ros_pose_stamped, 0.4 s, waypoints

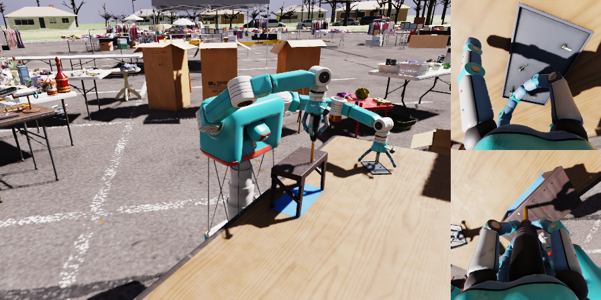R 480 -97 320, 0 -1 -100, -98 -17 0, 28, tips 0 -20 122, 21 0 123, 0 21 122, -20 0 122. L 548 451 18, 0 0 -100, 30 -95 0, 0, tips 0 6 110, 84 0 117, 0 -5 110, -84 0 117. Base. Camera 1070 -1144 722, -67 64 -38, 70 71 -2
right_pose: {position: {x: 0.4805, y: -0.0967, z: 0.3202}, orientation: {x: 0.766, y: -0.643, z: 0.004, w: 0.002}}
right_gripper: {position: 0.0277}
right_thumb: {thumb_x: 0.0000, thumb_y: -0.0204, thumb_z: 0.1223}
right_index: {index_x: 0.0207, index_y: 0.0000, index_z: 0.1230}
right_middle: {middle_x: 0.0000, middle_y: 0.0207, middle_z: 0.1223}
right_ring: {ring_x: -0.0198, ring_y: 0.0000, ring_z: 0.1219}
left_pose: {position: {x: 0.5484, y: 0.4513, z: 0.0179}, orientation: {x: -0.989, y: -0.150, z: 0.000, w: 0.000}}
left_gripper: {position: 0.0000}
left_thumb: {thumb_x: 0.0000, thumb_y: 0.0061, thumb_z: 0.1102}
left_index: {index_x: 0.0845, index_y: 0.0000, index_z: 0.1174}
left_middle: {middle_x: 0.0000, middle_y: -0.0054, middle_z: 0.1098}
left_ring: {ring_x: -0.0840, ring_y: 0.0000, ring_z: 0.1174}
base: {forward: 0.0000, left: 0.0000, turn_left: 0.000}

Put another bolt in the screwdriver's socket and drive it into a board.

right_pose: {position: {x: 0.4807, y: -0.0972, z: 0.3160}, orientation: {x: 0.766, y: -0.643, z: 0.003, w: 0.004}}
right_gripper: {position: 0.0125}
right_thumb: {thumb_x: 0.0010, thumb_y: 0.0035, thumb_z: 0.1083}
right_index: {index_x: -0.0123, index_y: -0.0010, index_z: 0.1020}
right_middle: {middle_x: 0.0030, middle_y: -0.0113, middle_z: 0.1023}
right_ring: {ring_x: 0.0112, ring_y: -0.0010, ring_z: 0.1019}
left_pose: {position: {x: 0.5476, y: 0.4496, z: 0.0243}, orientation: {x: -0.988, y: -0.155, z: 0.001, w: 0.000}}
left_thumb: {thumb_x: 0.0000, thumb_y: 0.0043, thumb_z: 0.1090}
left_index: {index_x: 0.0844, index_y: 0.0000, index_z: 0.1175}
left_middle: {middle_x: 0.0000, middle_y: -0.0024, middle_z: 0.1070}
left_ring: {ring_x: -0.0839, ring_y: 0.0000, ring_z: 0.1175}
